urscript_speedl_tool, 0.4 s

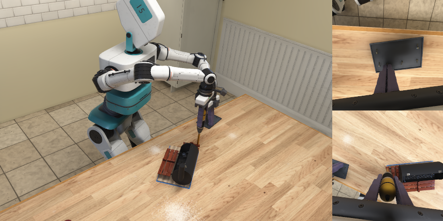R 230 896 1262, 0 100 -1, -47 -1 -88, 36. L 336 1077 1510, 14 98 -11, 61 0 79, 2. Base. Camera 1094, 3 55 83, 100 -6 0

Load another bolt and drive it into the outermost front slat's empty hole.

speedl(in_tool([0.003, 0.012, 0.000, 0.00, 0.00, 0.00]), a=5) # right
rq_move(203) # right
speedl(in_tool([0.000, 0.000, 0.000, 0.00, 0.00, 0.00]), a=5) # left
rq_move(254) # left
set_base([0.000, 0.000, 0.000])
